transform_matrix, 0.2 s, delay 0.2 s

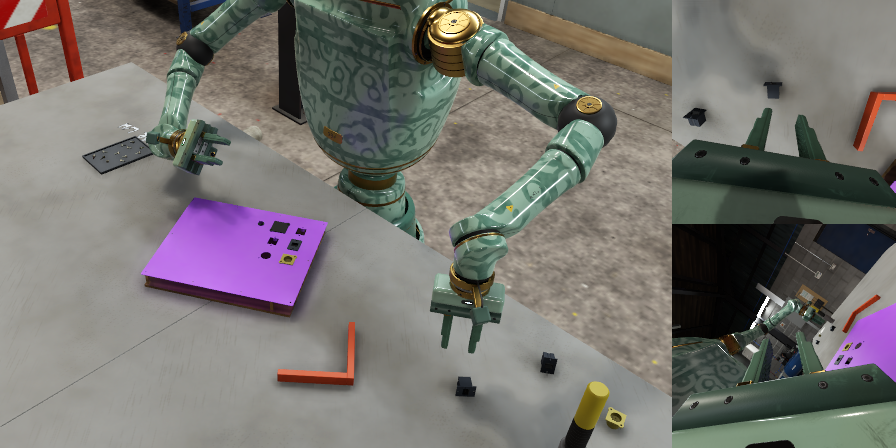R 421 -65 177, 0 94 34, 71 24 -66, 34. L 409 561 96, 6 6 -100, 53 -85 -2, 34. Base. Camera 1137 946 972, -57 -53 -63, -71 71 4
right matrix: 0.706 0.708 -0.001 0.421 -0.242 0.242 0.940 -0.065 0.665 -0.663 0.342 0.177; gripper: 0.034
left matrix: 0.843 0.534 0.058 0.409 0.531 -0.845 0.057 0.561 0.080 -0.017 -0.997 0.096; gripper: 0.034
base: 0.000 0.000 0.000

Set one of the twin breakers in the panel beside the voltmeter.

right matrix: 0.706 0.708 -0.001 0.421 -0.242 0.242 0.940 -0.066 0.665 -0.663 0.342 0.177
left matrix: 0.714 0.697 0.062 0.407 0.694 -0.717 0.062 0.586 0.088 -0.002 -0.996 0.069
